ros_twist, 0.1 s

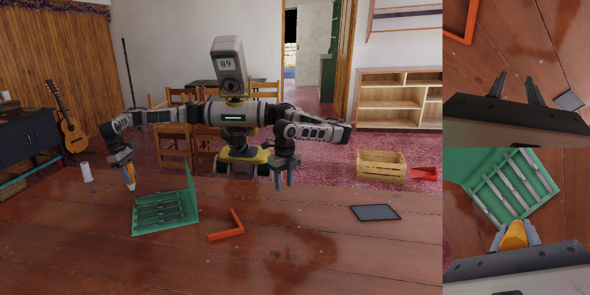R 483 -342 912, -1 26 -97, 100 6 0, 33. L 448 257 910, 0 1 -100, -69 72 1, 40. Base. Camera 1347 304 1417, -89 -27 -37, -26 96 -6

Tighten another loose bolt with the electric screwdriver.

right_twist: {linear: {x: -0.001, y: 0.001, z: -0.011}, angular: {x: 0.00, y: 0.00, z: 0.00}}
right_gripper: {position: 0.023}
left_twist: {linear: {x: 0.000, y: 0.000, z: 0.000}, angular: {x: 0.00, y: 0.00, z: 0.00}}
left_gripper: {position: 0.040}
cmd_vel: {linear: {x: 0.000, y: 0.000}, angular: {z: 0.00}}
